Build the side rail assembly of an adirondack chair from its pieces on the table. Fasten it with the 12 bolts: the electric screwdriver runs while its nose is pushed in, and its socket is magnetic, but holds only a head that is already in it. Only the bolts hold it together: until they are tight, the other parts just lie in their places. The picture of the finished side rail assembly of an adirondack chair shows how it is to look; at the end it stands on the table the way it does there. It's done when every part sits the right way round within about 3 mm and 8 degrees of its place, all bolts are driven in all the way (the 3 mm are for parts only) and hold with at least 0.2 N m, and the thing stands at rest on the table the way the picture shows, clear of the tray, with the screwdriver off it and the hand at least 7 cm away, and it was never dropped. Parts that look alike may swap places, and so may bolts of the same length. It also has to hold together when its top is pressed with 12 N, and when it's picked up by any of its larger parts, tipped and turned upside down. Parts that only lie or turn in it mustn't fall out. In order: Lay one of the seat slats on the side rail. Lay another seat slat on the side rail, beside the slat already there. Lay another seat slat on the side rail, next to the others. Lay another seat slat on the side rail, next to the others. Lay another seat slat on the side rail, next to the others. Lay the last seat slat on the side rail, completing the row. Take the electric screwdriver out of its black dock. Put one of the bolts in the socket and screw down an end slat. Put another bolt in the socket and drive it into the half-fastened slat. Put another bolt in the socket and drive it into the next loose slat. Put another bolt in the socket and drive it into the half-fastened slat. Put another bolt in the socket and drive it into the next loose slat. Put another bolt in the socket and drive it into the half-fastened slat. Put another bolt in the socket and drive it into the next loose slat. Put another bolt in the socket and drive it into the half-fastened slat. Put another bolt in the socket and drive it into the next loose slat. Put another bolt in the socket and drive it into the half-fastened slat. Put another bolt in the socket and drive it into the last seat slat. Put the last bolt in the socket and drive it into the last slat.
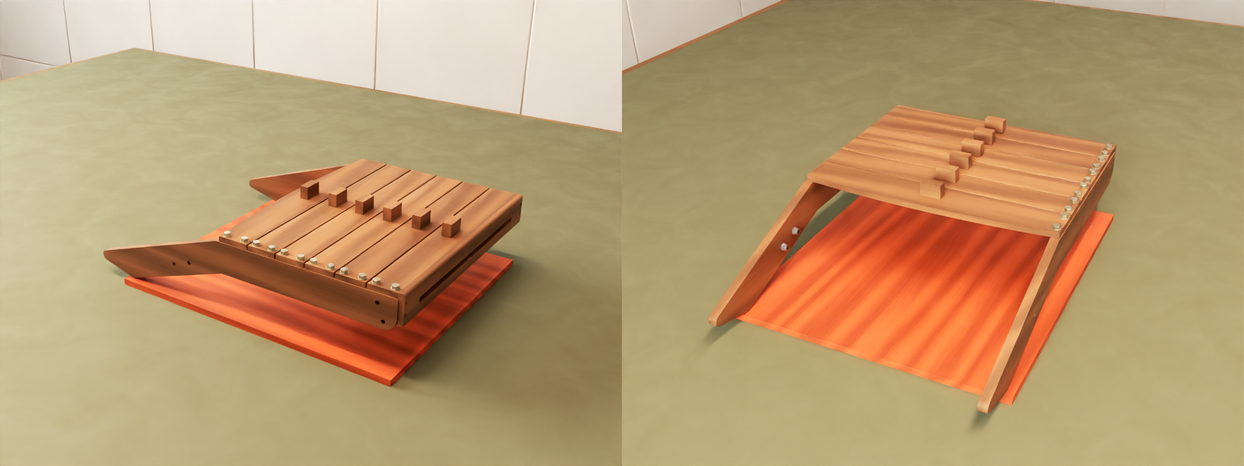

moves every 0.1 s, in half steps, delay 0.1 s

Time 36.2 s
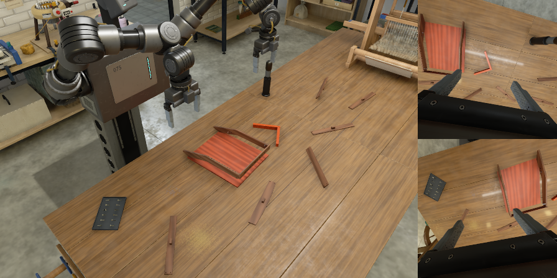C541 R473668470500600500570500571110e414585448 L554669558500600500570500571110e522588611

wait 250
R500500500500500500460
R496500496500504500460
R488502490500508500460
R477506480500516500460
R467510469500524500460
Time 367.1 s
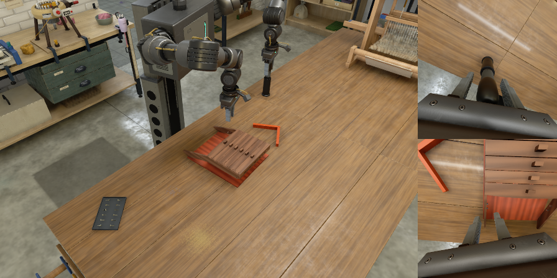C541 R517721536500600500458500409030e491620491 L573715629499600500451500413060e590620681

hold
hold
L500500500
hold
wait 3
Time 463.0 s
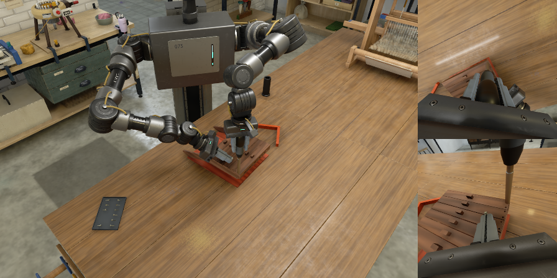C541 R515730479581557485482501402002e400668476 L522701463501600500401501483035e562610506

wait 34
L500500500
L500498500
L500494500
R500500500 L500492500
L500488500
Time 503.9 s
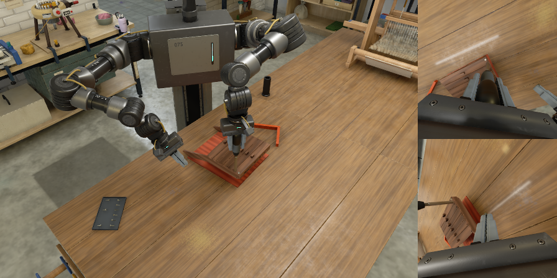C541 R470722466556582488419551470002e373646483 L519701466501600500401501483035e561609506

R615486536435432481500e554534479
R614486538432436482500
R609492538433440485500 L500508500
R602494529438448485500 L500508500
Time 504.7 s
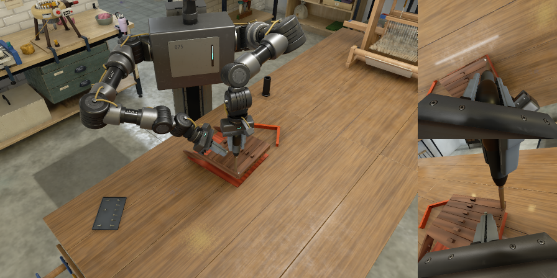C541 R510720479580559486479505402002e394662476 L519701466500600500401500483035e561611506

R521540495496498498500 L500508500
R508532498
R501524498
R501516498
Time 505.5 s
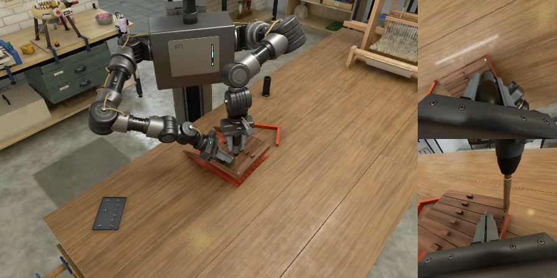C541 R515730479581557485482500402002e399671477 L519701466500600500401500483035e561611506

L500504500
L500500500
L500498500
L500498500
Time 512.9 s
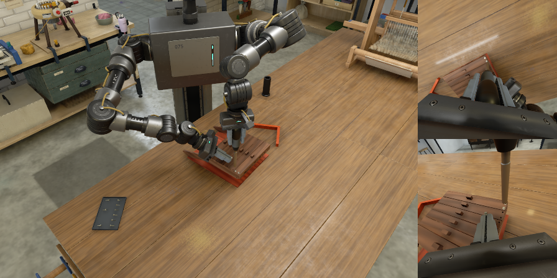C541 R514728477581557486483500402002e397669477 L518692466500600500401500483035e560605508

R460472465501482473500 L450444501
R454474462501476464500 L442454499
R454480462500472457500 L439468499e443482506
R458484464500470453500 L441482500
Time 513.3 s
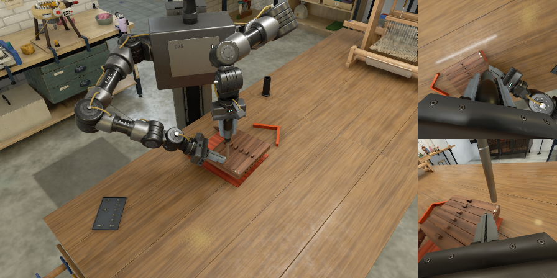C541 R507722471590543495493503400002e385670480 L509682466500600500401500483035e552600510

R463490471499472454500 L451494499
R469492477500478462500 L462500500
R479494484499484472500 L475504500
R488496489500490482500 L484504500
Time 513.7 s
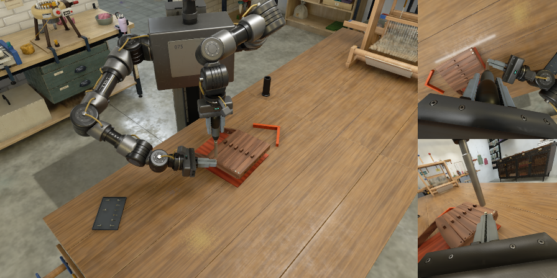C541 R499720465598516512512502401002e379679485 L499680466500600500401500483035e543599510

hold
R498500499500498496500
hold
hold
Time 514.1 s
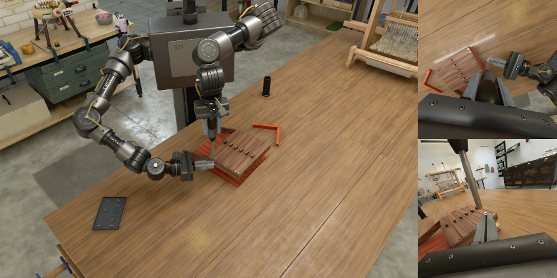C541 R497719464598508517517501401002e380683486 L497681466500600500401500483035e541600509

hold
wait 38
L500498500
L500504496
L501510489
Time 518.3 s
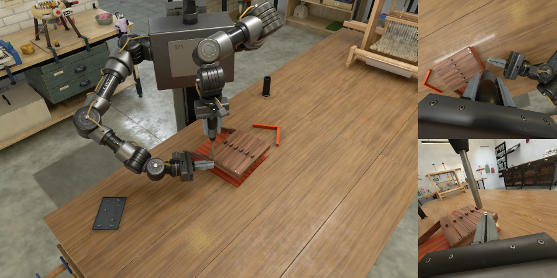C541 R497719464598508517517500401002e380683486 L497681466500600500401500483035e541600509

L499512488
L500510491
L499508497
L500506500
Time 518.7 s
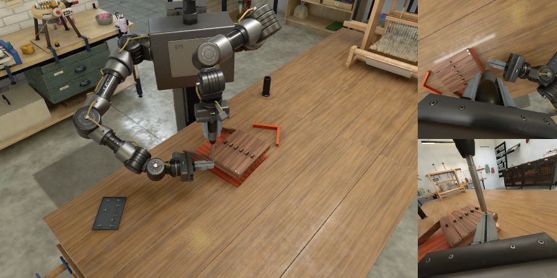C541 R497719464598508517517500401002e380683486 L497683464500600500401500483035e540601508

L500506500
L500508500
R500496500 L500510500
L500510500
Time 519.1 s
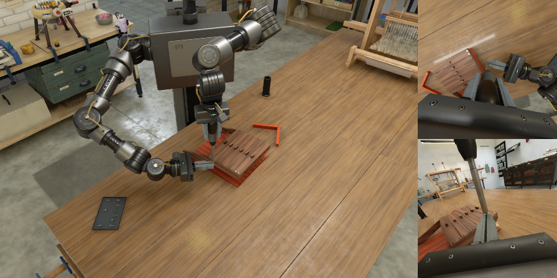C541 R497720464598508517517500401002e380683486 L497684463500600500401500483035e540602508

L499510502
hold
L502508501
L500508500
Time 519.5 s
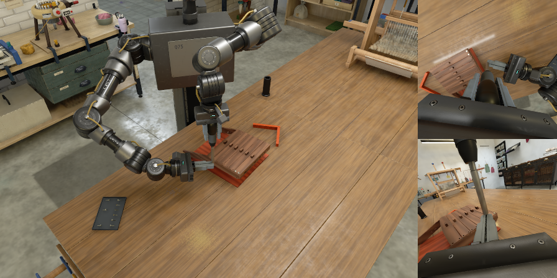C541 R497720464598509517517500401002e380683486 L497685463500600500401500483035e540603508

hold
hold
hold
hold
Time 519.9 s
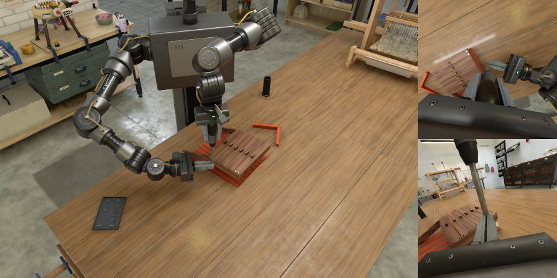C541 R497720463598509517517500401002e380683486 L497686463500600500401500483035e540603507

hold
L501504503
L501500503
L501496503
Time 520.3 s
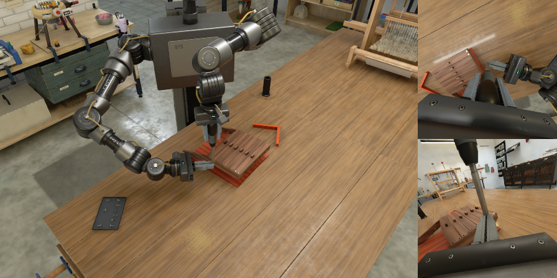C541 R497720463598509517517500401002e380683486 L497686463500600500401500483035e540603507

L499496502
L499498502
hold
L500500500
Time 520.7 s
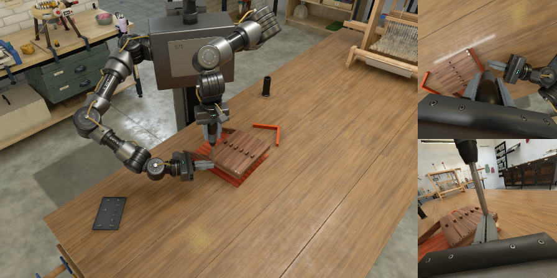C541 R497719464598508517517500401001e380683486 L497685463500600500401500483035e540603508

hold
hold
hold
hold
hold
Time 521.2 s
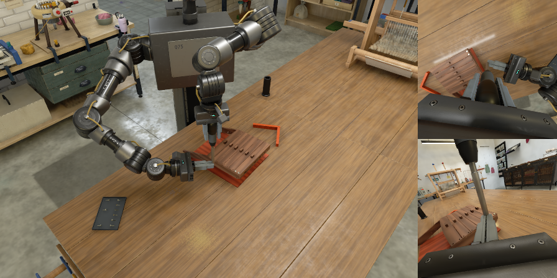C541 R497719464598508517517500401001e380683486 L497685463500600500401500483035e540603508

hold
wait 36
R502498501500500500514
R502498501500500500509
hold
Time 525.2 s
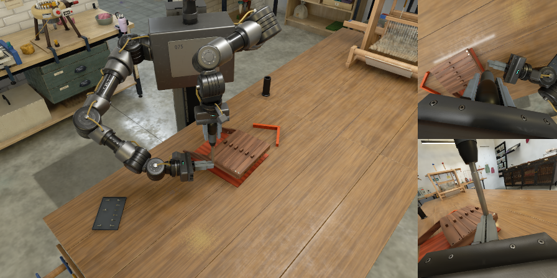C541 R497719464598508517517500401001e380683486 L497685463500600500401500483035e540603508

R499500502
hold
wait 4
R493500501
R485498499
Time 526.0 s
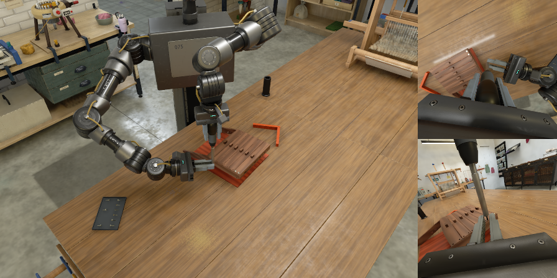C541 R497719464598508517517500401011e380683486 L497685463500600500401500483035e540603508

R472498497499500502500 L502498501
R459498492499500506500 L505500503
R440500486500500513500 L511500506
R424502482499500522500e453442502 L517502507
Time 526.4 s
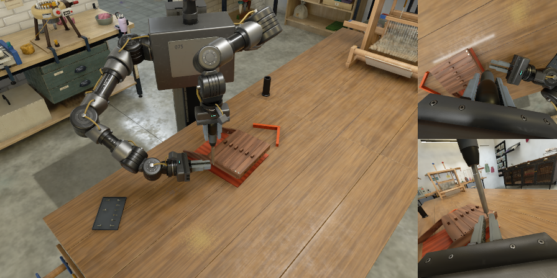C541 R493719463598510517517500401010e377681487 L497686463500600500401500483035e540603507

R409506479499500531500 L531508510
R400510474498502538500 L545514513
R389514470498502546500 L557518517
R384514468498502551500 L560518519
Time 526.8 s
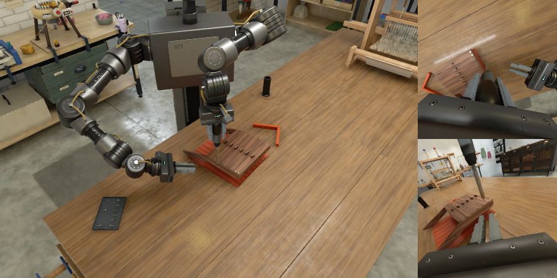C541 R479720460596524516516502401010e367669488 L501687465500600500401500483035e546603507

R381514468498502555500 L559518518
R377516466498504555500 L551514516
R378516469496504554500e494412503 L537508511
R375514467496504554500 L525504509e521496507
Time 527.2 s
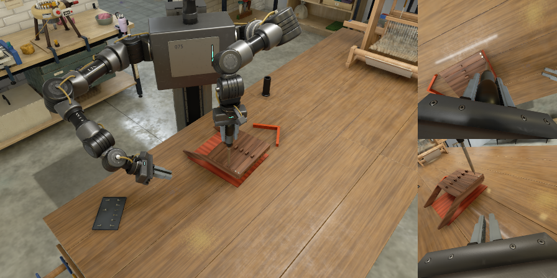C541 R454723453581557513512506401010e360652489 L513691468500600500401500483035e558605508

R373512466495504556500
R375514467496504554500e509450500
R374504465495506556500e514456496 L501494498
R375508467495506556500e517472493
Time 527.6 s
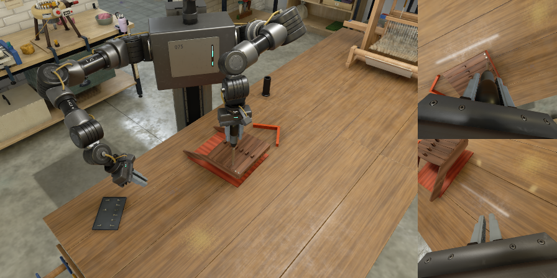C541 R430726446557582509506506400010e360639490 L516692469500600500401500483035e561604509

R376506466493506555500e521480491
R380512466494506554500e522492489
R388514468494506549500
R403524473494504542500e521508486
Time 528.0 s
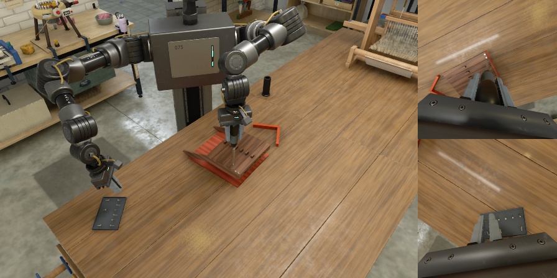C541 R409727441530595504501504400010e362635489 L517692469500600500401500483035e561605509

R424536480494502533500
R446546487497502523500
R470550493499502515500
R487548495
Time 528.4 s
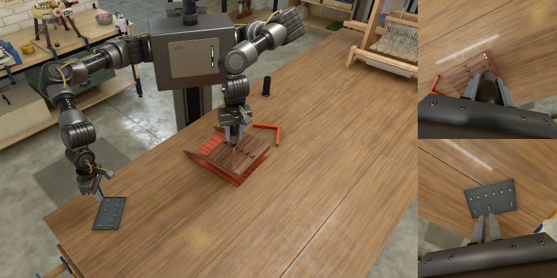C541 R391733436504600500497501400010e366638487 L517692469500600500401500483035e561605510

R496538498
R497524501
R499512502 L499498502
hold
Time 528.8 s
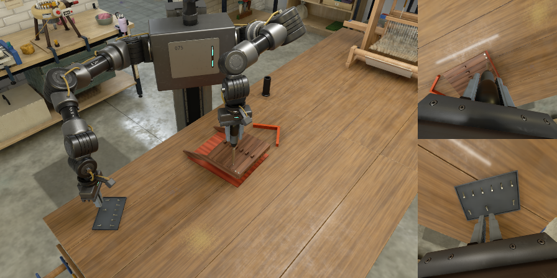C541 R389741435501600500497501400010e367642486 L517692469500600500401500483035e561605509

hold
hold
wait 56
R500500500500500500503
R500504500500500500503 L500502500
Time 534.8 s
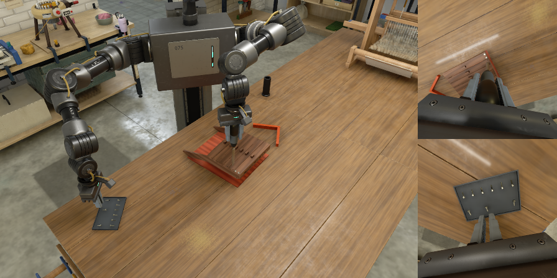C541 R389742435501600500497500400010e367643486 L516692469500600500401500483035e561605509

R502510501500500500496 L501506498
R502520501 L499512497
R503530499 L500516496
R500532500 L499516497
